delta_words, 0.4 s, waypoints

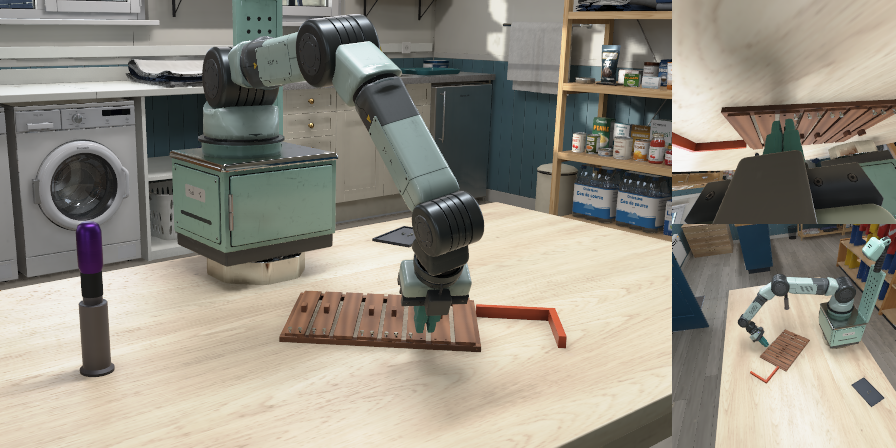R 139 436 1173, -4 82 57, -100 2 -10, 6. Camera 1243, 0 24 97, 100 -1 0

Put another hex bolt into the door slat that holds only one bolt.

R left 3 down 11 near 4 cw 2 tipleft 1 close 6
